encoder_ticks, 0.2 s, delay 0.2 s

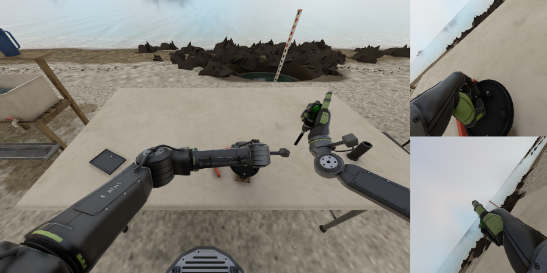R joints 27 72 -47 114 124 48 28, 552 -345 302, 81 54 20, 51 -84 22, 0, tips 68 94 80, 22 47 83, 6 36 71, -12 35 71, -28 43 74. L joints 67 -12 -88 72 25 -88 89, 488 -167 57, 6 1 -100, -100 -7 -7, 1, tips 18 -34 107, 19 -56 108, 6 -45 64, -10 -42 57, -22 -41 52. Torso joints 380. Base. Head 0 45. Camera 104 -4 591, 71 0 -71, 0 -100 0
2354,2872,1516,3341,3456,2597,2371,0,68,94,80,22,47,83,6,36,71,-12,35,71,-28,43,74,2807,1906,1044,2867,2336,1044,3062,1,18,-34,107,19,-56,108,6,-45,64,-10,-42,57,-22,-41,52,380,0,0,2048,2048,2560

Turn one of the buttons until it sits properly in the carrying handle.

2355,2874,1516,3343,3459,2596,2367,0,64,96,80,22,47,81,5,38,70,-12,36,68,-28,43,72,2804,1895,1047,2854,2330,1024,3083,0,19,-38,105,19,-51,105,6,-45,64,-11,-42,58,-21,-40,53,380,0,0,2048,2049,2560
